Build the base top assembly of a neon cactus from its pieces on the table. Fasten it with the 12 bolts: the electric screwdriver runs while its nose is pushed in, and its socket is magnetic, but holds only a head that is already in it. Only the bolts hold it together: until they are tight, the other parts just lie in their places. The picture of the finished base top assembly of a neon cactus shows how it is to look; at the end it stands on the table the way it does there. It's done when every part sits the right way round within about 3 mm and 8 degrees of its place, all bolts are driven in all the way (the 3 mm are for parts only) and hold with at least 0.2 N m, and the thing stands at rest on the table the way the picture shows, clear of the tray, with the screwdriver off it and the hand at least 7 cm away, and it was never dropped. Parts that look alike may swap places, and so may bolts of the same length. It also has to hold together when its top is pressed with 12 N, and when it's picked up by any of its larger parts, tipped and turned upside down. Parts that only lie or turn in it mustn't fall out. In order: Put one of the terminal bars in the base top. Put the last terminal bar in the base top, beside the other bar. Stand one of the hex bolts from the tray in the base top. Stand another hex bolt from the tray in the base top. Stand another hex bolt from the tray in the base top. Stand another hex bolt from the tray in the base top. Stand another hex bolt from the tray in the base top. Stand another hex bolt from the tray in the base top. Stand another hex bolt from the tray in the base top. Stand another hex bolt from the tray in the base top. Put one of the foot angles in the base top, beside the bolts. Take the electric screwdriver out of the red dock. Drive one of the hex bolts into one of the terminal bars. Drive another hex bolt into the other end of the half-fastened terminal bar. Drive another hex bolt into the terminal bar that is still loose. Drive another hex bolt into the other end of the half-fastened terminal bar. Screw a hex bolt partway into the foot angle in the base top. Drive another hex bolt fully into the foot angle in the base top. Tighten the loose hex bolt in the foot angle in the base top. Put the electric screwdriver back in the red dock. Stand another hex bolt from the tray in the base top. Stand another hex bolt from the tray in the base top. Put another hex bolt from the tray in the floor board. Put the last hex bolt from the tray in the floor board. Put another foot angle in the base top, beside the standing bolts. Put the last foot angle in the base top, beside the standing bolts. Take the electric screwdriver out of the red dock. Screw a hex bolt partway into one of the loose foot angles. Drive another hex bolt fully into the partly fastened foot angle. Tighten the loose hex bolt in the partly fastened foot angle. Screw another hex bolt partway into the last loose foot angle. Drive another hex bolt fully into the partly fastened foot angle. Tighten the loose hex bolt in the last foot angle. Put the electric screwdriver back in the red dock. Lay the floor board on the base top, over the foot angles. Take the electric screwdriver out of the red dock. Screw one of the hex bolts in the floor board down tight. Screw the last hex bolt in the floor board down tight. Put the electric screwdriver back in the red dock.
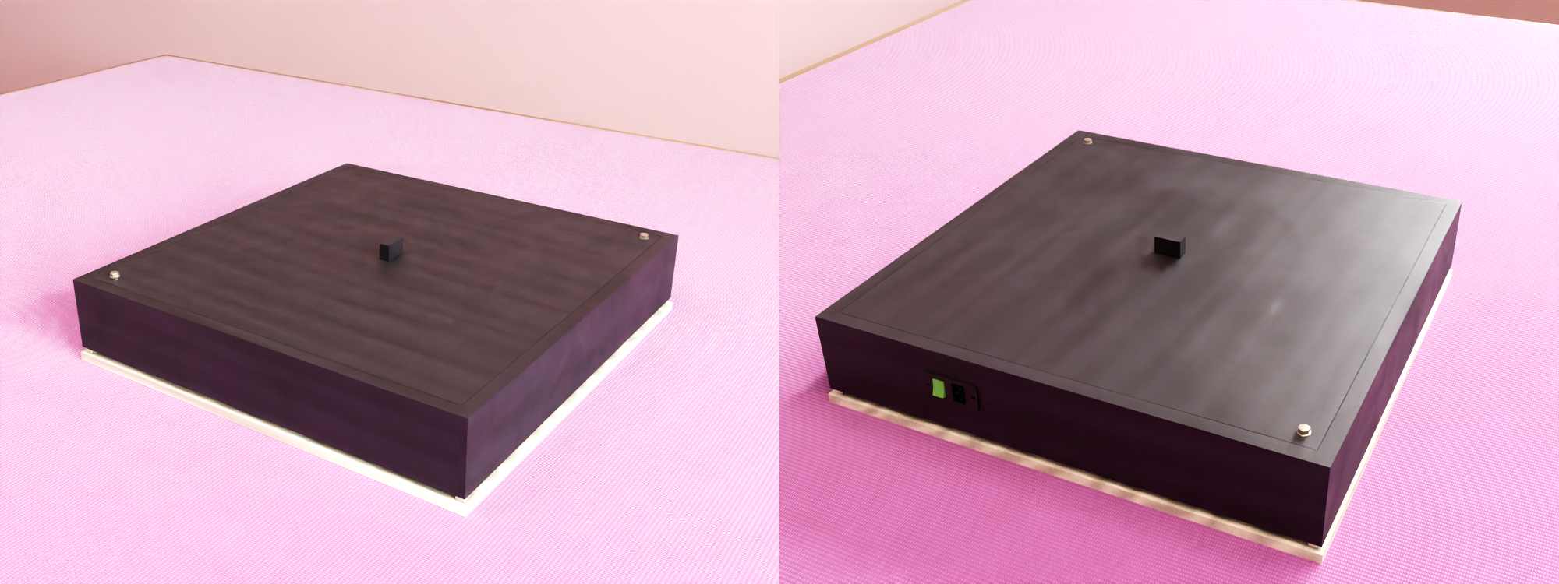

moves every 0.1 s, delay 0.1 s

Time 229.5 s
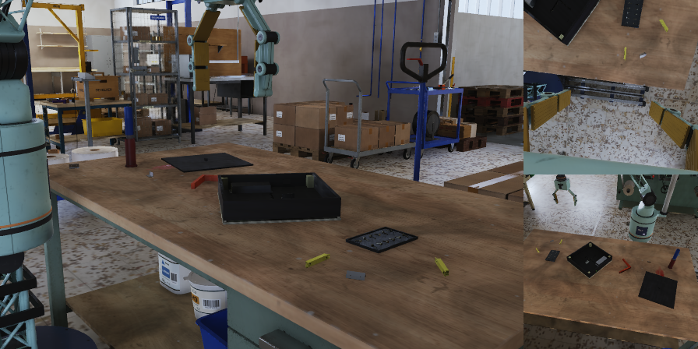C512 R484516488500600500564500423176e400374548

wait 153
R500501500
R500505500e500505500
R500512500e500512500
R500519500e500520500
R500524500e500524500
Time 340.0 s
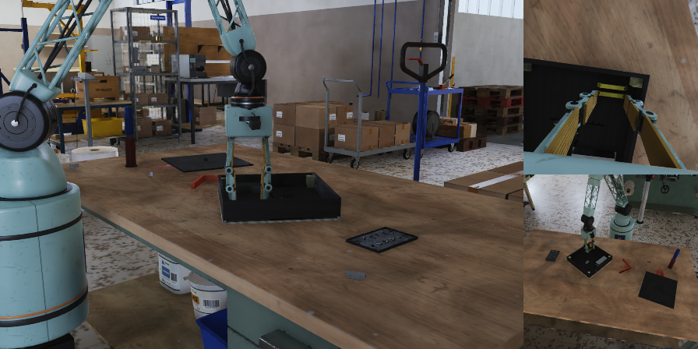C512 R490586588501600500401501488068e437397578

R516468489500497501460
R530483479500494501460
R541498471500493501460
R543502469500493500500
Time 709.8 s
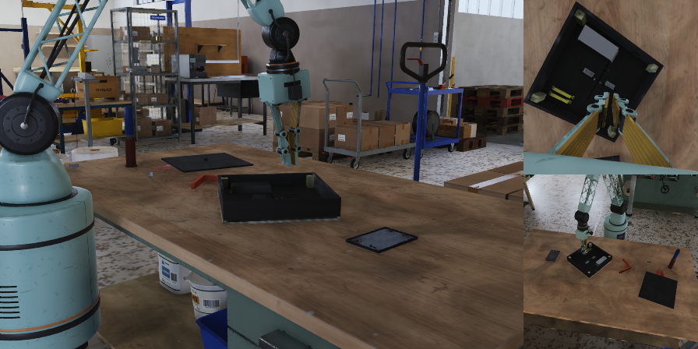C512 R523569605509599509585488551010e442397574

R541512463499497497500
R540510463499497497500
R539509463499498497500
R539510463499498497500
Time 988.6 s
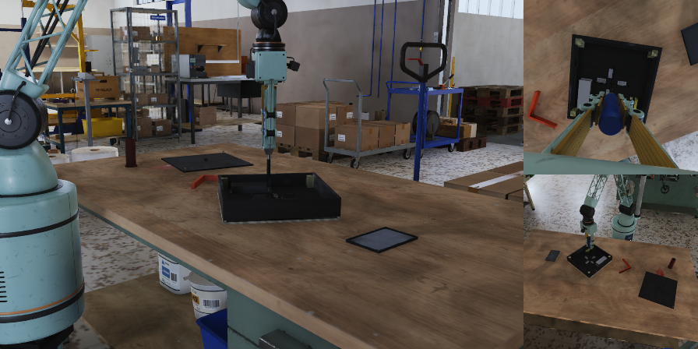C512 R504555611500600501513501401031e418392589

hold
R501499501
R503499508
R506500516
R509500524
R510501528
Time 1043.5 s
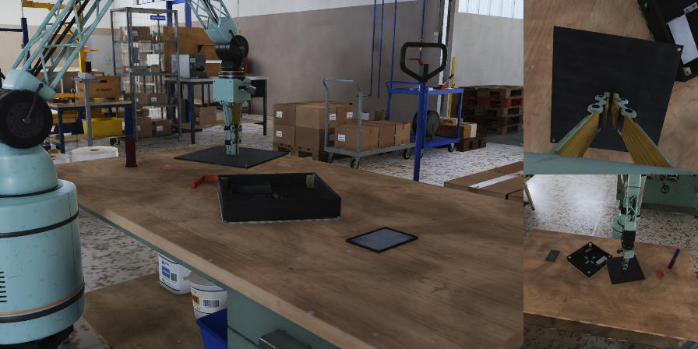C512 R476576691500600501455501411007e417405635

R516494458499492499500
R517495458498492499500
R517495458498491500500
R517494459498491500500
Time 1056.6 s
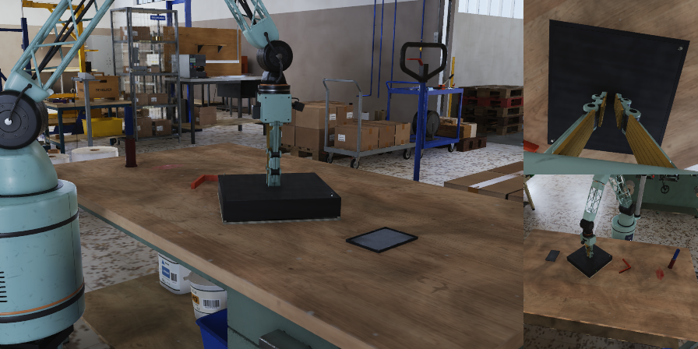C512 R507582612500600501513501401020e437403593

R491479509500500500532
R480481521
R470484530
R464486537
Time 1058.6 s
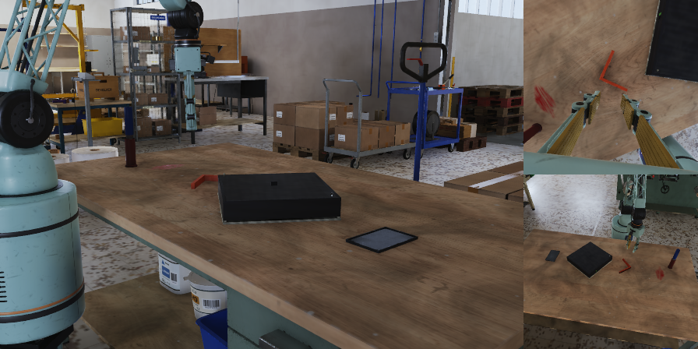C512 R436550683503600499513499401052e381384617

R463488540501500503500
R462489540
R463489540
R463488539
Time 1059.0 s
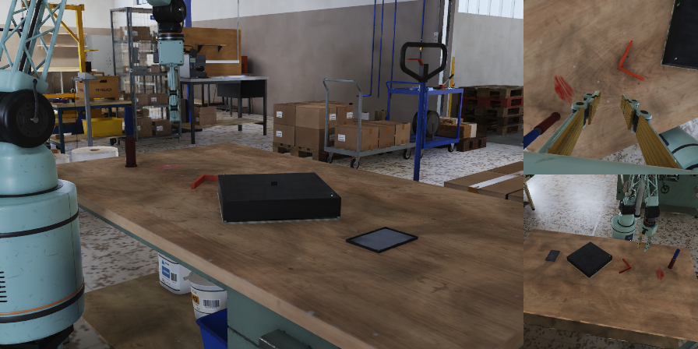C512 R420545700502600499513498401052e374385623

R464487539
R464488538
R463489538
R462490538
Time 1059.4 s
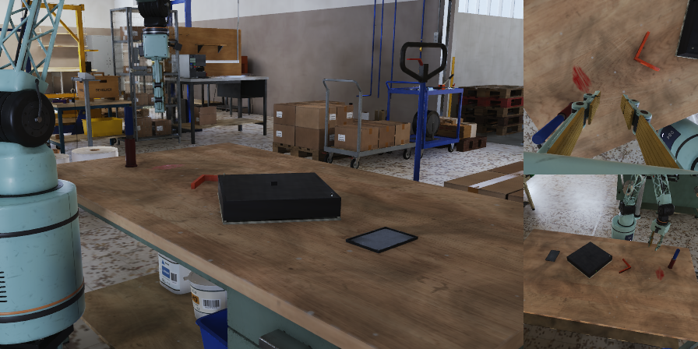C512 R405539716502600499513498401052e368386629

R462489539
R462489539
R463489539
R464490539
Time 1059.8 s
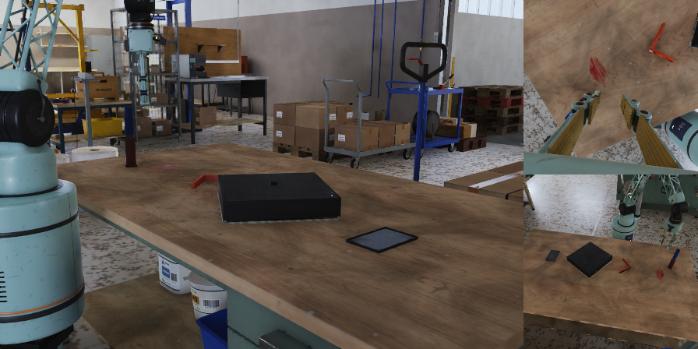C512 R388534733502600499512499401052e362389637

R464491536
R467493532
R473497528
R482505520
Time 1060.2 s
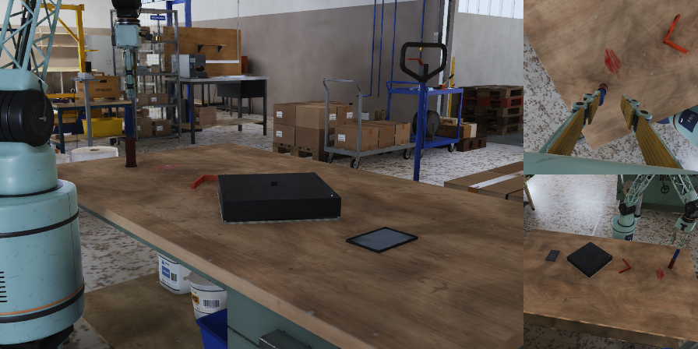C512 R374531747502600499513499401052e356392645

R491509511
R497507505
hold
hold
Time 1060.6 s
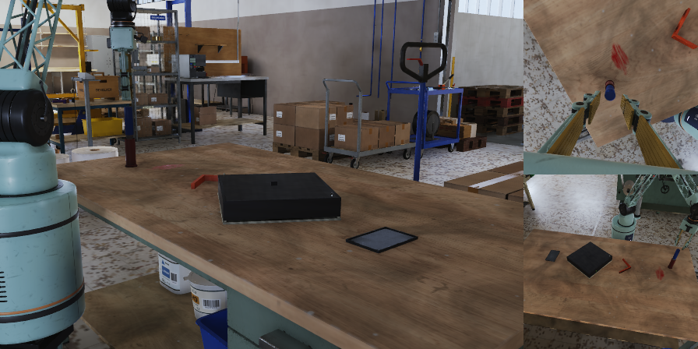C512 R370533752501600499513499401052e356394648

hold
hold
R500500500
hold
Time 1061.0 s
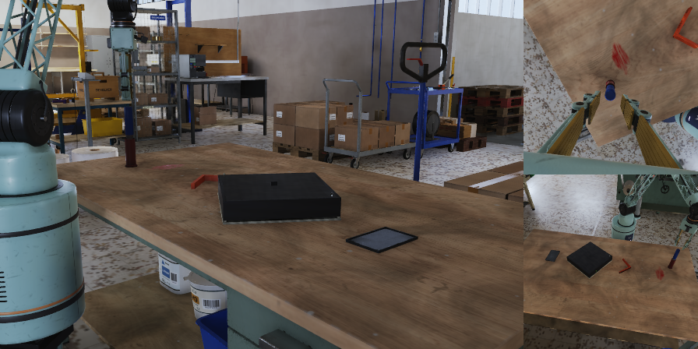C512 R370533752500600500513500401052e356394648

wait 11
R500501500
R501510500
R501523501
R500535502
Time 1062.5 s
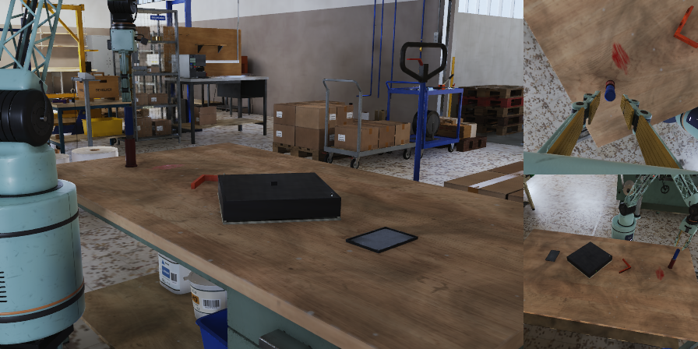C512 R370538752500600500513500401052e357395650

R499542501
R499545500
R499545500
R499540500
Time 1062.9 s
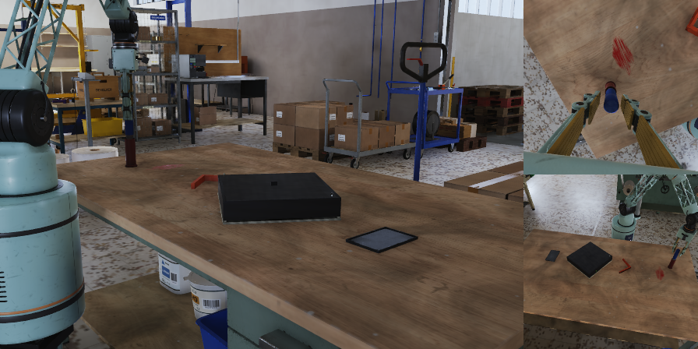C512 R370557752500600499513499401052e358401660

R500533499
R501522499
R500513499
R500506500
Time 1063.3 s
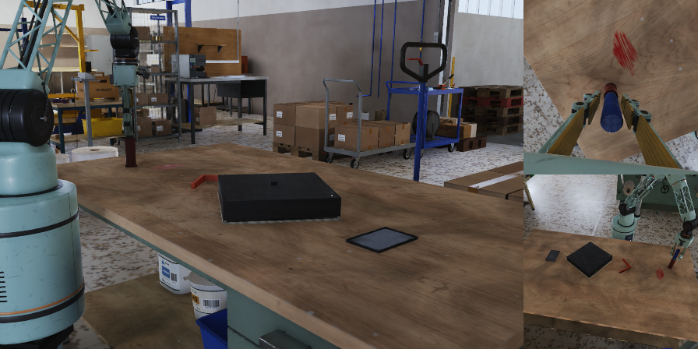C512 R370568752500600500513500401052e358405665

hold
R500499500
hold
hold
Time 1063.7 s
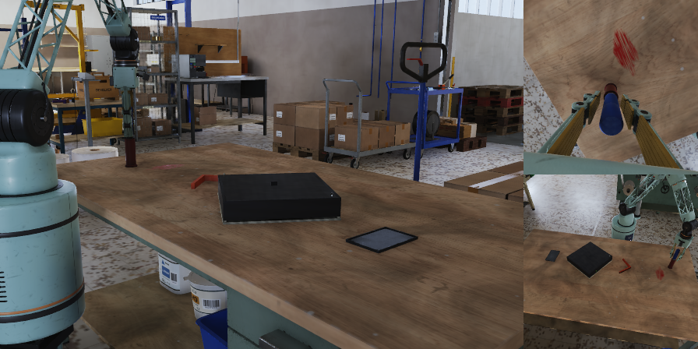C512 R370568752500600500513500401052e358405665

hold
R500500500500500500460
R500500500500500500460
R500500500500500500460
R500500500500500500460
R500500500500500500468
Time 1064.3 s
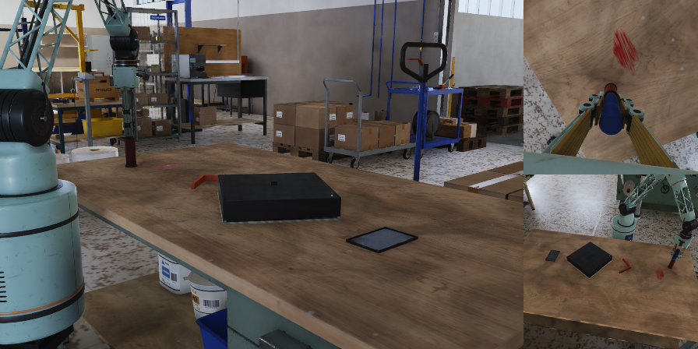C512 R370568752500600500513500401031e358405665

hold
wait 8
R500495501
R500487501
R501474500
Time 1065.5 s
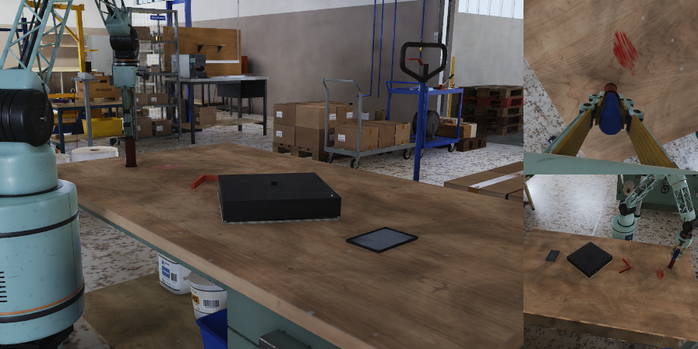C512 R370566752500600500513500401031e358404664

R501462500
R500454501
R499451501
R501452499
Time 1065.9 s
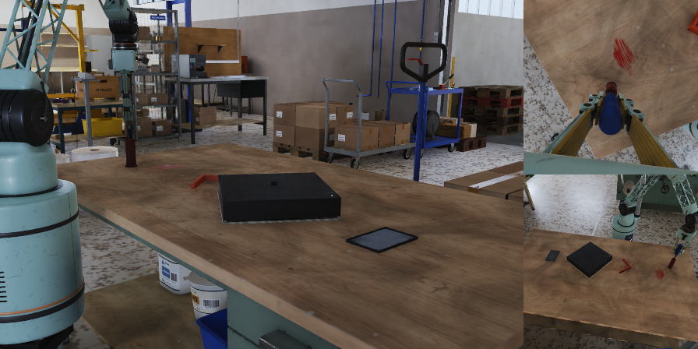C512 R370547752501600501513501401031e357397654

R504454495
R513465487
R525482476
R530495471
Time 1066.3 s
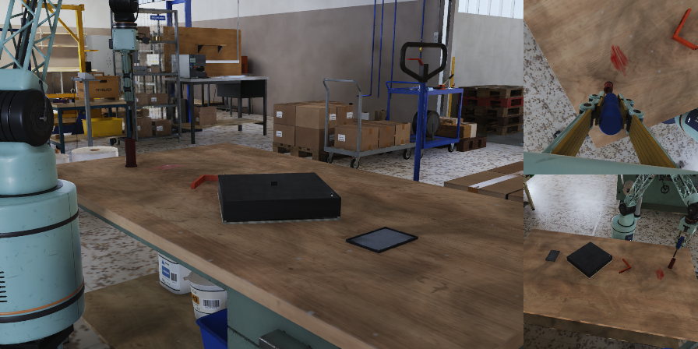C512 R376533747501600501513500401031e358392644

R526499475
R519499481
R512499487
R506498493
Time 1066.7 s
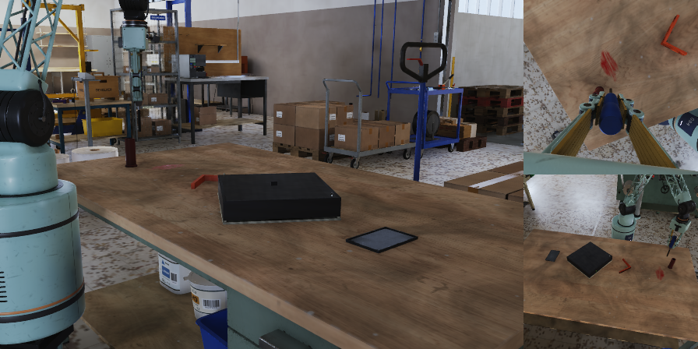C512 R385533738500600501513501401031e362389637

R502499498
hold
R500500500
hold
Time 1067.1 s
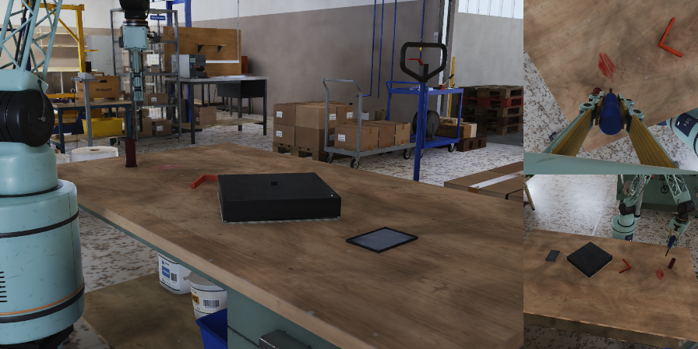C512 R385533737500600500513500401031e362389638

hold
hold
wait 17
R502499497
R506500492
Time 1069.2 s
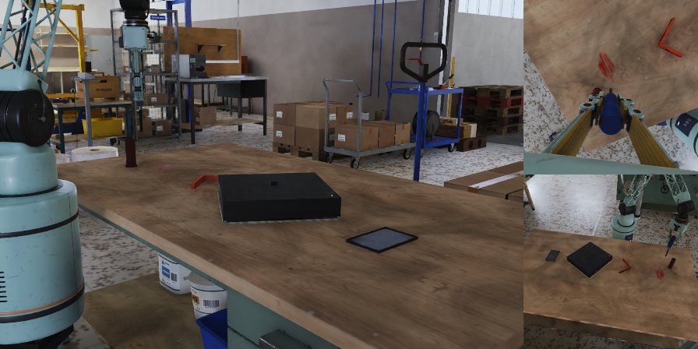C512 R385533737501600500513500401031e362389637

R514501484
R522503477
R529505469
R534506463
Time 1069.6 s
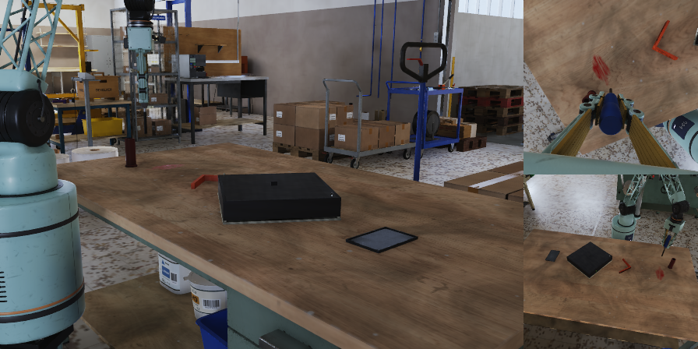C512 R394535727500600501513501401031e365387631

R536506460
R536505461
R535505461
R535505461
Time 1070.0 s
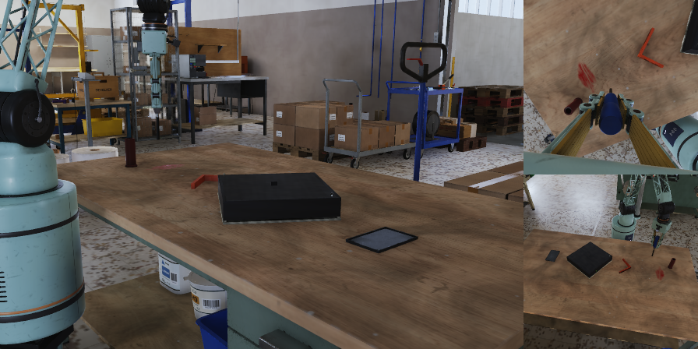C512 R409537710499600502513502401031e370384622

R536506461
R536505460
R537504460
R536504460
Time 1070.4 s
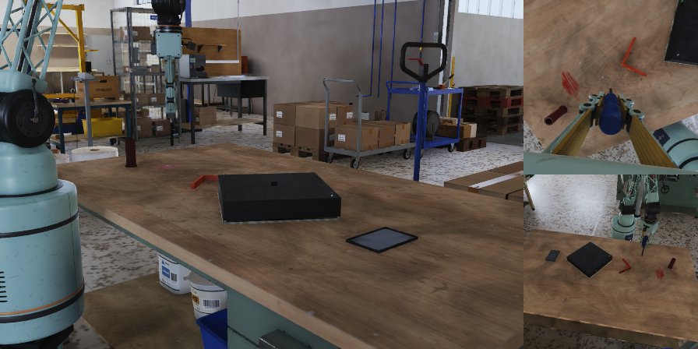C512 R425540693499600502513502401031e375382614

R537505460
R538505459
R539504459
R538504460
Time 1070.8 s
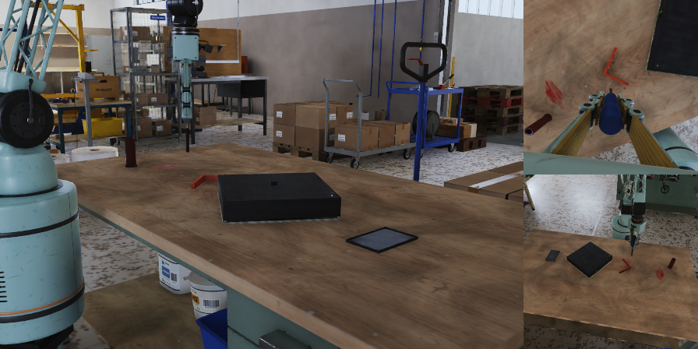C512 R441543676498600502513502401031e381382608

R537505461498500497500
R537506460
R537505460
R539505461
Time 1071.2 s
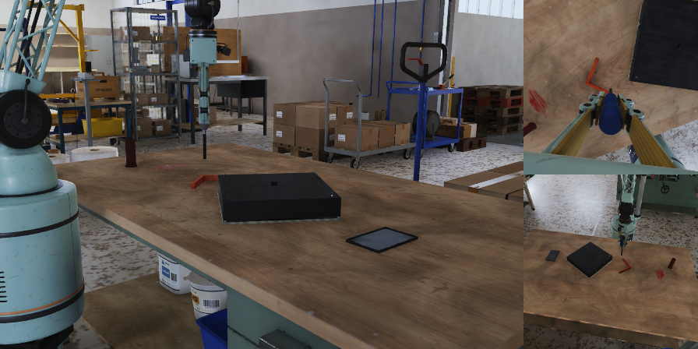C512 R457545658499600502513502401031e388382602

R536505464
R531506468
R521504477
R513502486
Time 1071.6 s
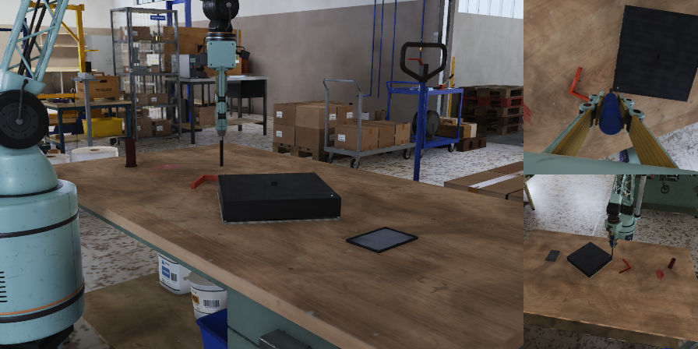C512 R470548645499600502513502401031e395384599

R508500493
R505500496
R503500497
R503500497
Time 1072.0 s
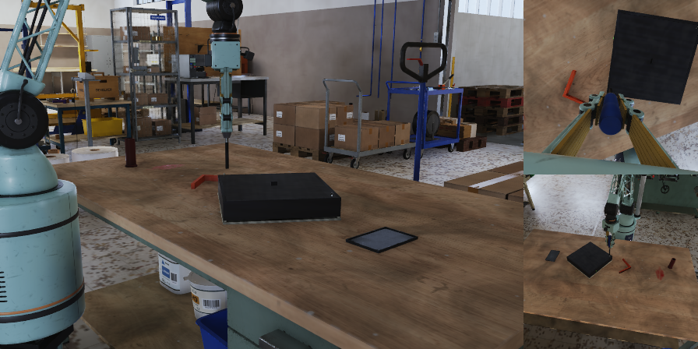C512 R472548642501600500513500401031e396384599

R502499497
hold
R500499500
hold
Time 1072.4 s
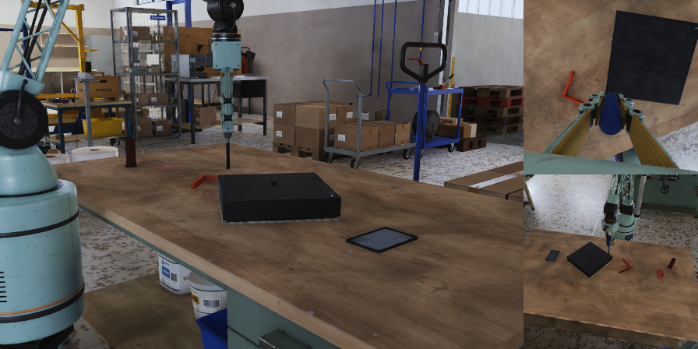C512 R473548642501600500513500401031e396384598

hold
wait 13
R496503500
R491506500
R492507500
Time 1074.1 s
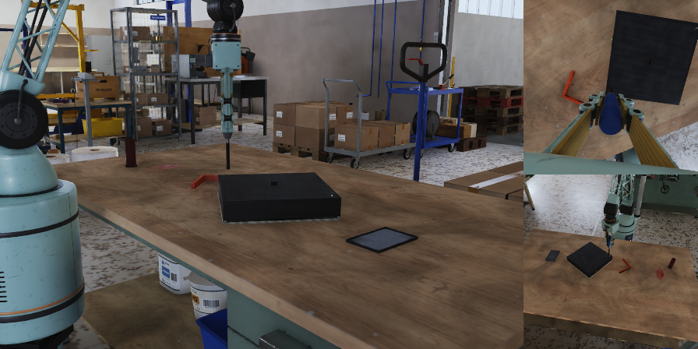C512 R472549642501600500513500401031e396384599

R496505500
R499505499
R500504499
R500503499
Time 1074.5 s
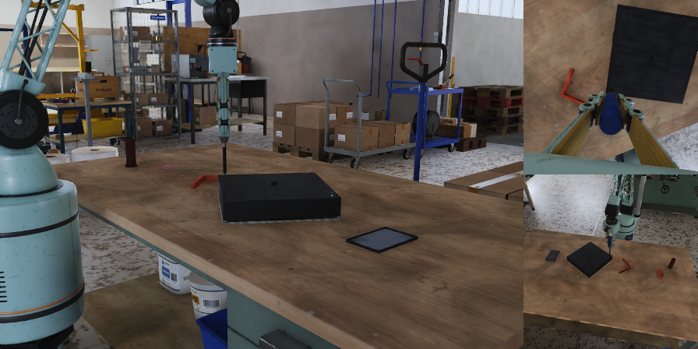C512 R470552641501600500513500401031e397384599

R500504500
hold
hold
R500503500
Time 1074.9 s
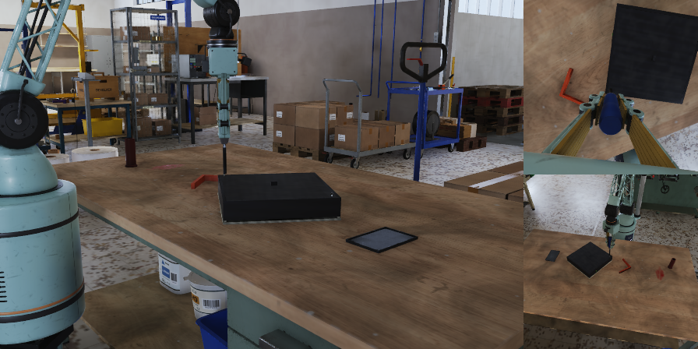C512 R470552641501600500513500401031e397385600

hold
hold
hold
hold
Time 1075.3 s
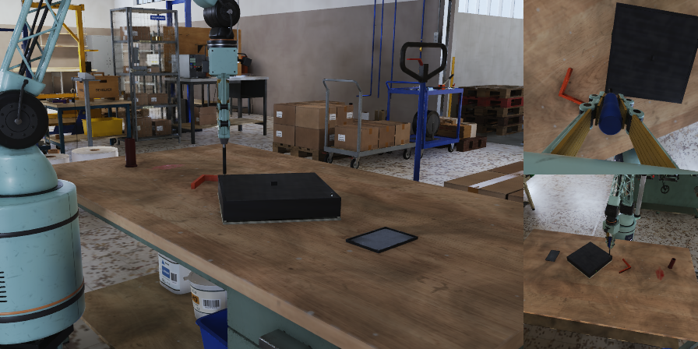C512 R470553641500600499513499401031e398385600

hold
R500502500
hold
R500502500
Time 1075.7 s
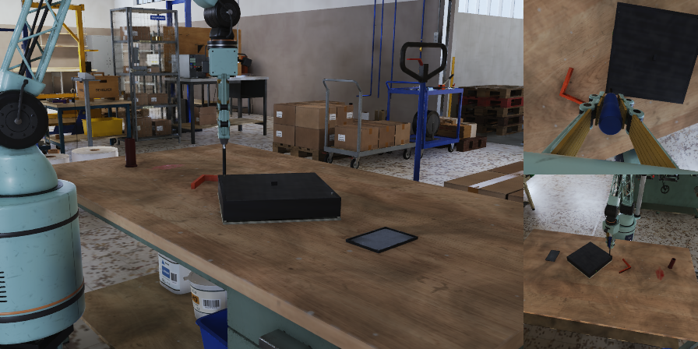C512 R470553641500600500513500401031e398385600

R500503500
hold
hold
hold
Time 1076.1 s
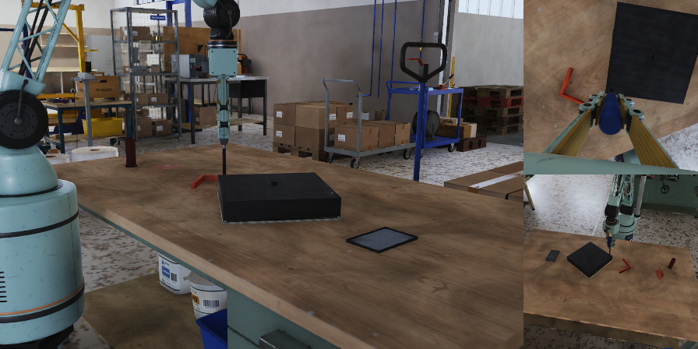C512 R470553641501600500513500401031e398385600

R501503501
hold
hold
R500502500
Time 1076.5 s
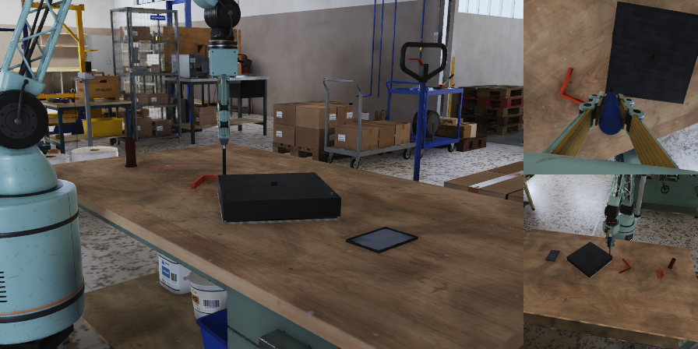C512 R470553641500600500513500401031e398385600

hold
hold
hold
hold
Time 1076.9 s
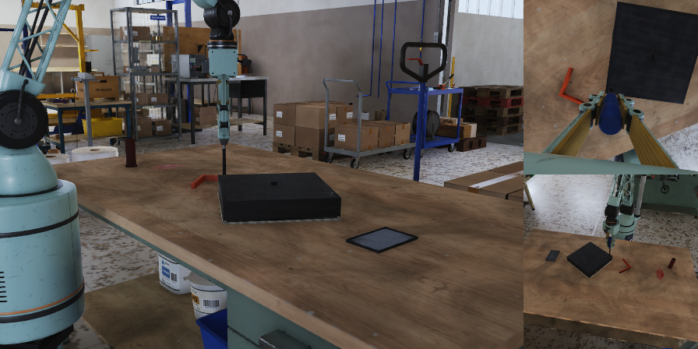C512 R470553641500600500513500401031e398385600

R500503500
hold
hold
hold
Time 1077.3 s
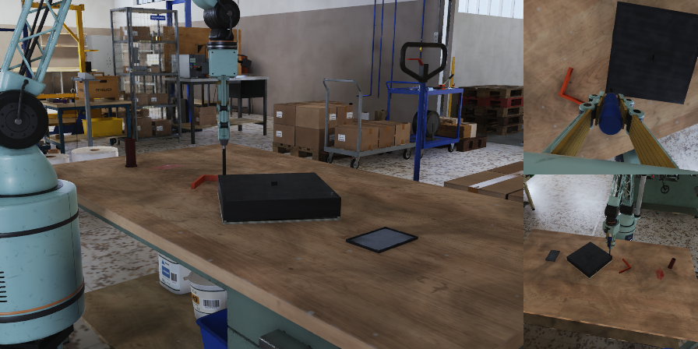C512 R470554641501600500513500401031e398385600

hold
hold
hold
hold
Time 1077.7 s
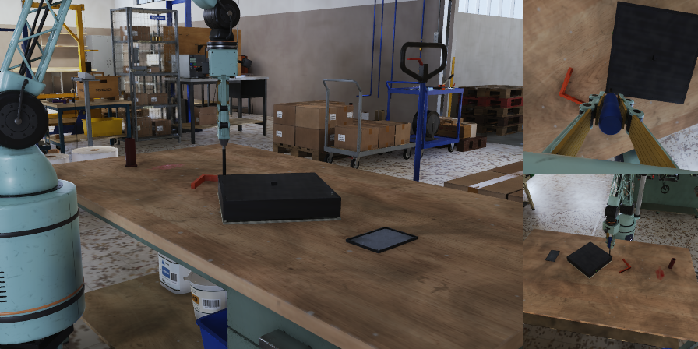C512 R470554641501600500513500401031e398385600

R501503501
hold
R501502501
R500501500
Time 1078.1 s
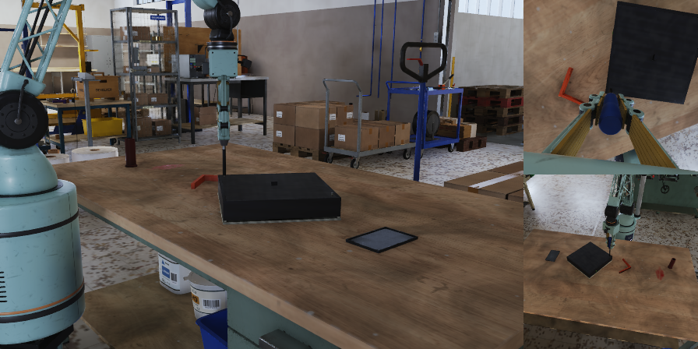C512 R470554641500600500513500401031e398385600

hold
hold
hold
hold
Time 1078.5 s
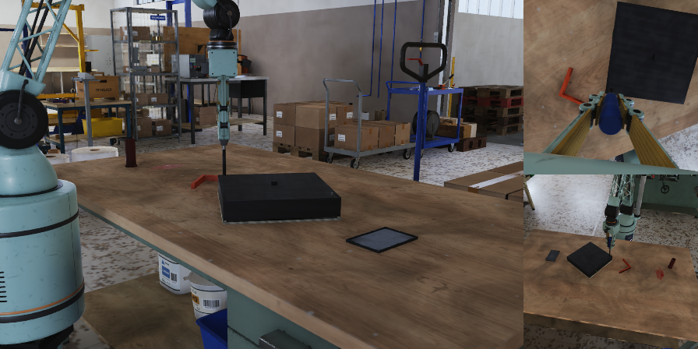C512 R470554641501600500513500401031e398385600

hold
hold
hold
hold
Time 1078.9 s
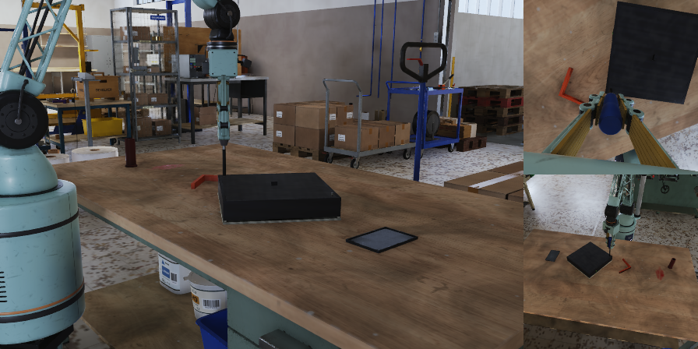C512 R470554641500600500513500401031e398385600

R501503501
hold
hold
R500502500
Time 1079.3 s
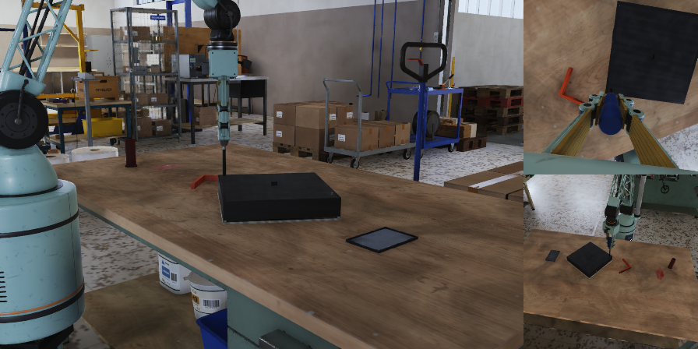C512 R470554641500600500513500401031e399385600

hold
hold
hold
R501503501
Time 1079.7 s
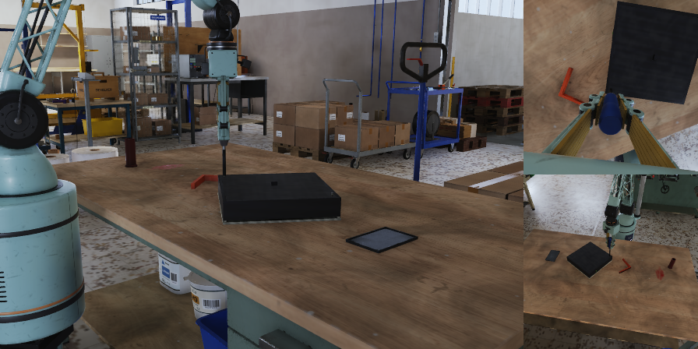C512 R470554641501600500513500401031e398385600

hold
hold
hold
hold
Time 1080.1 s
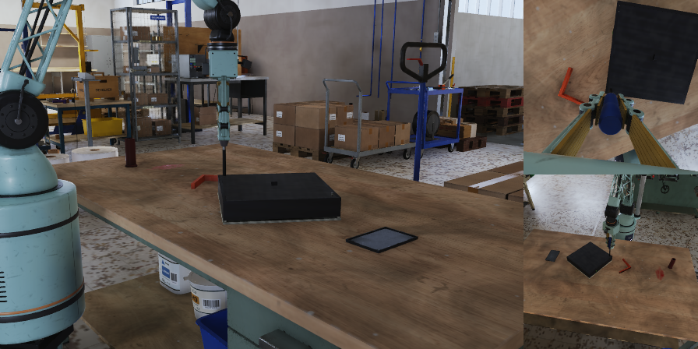C512 R470554641500600500513500401031e398385600

R501503500
hold
hold
hold
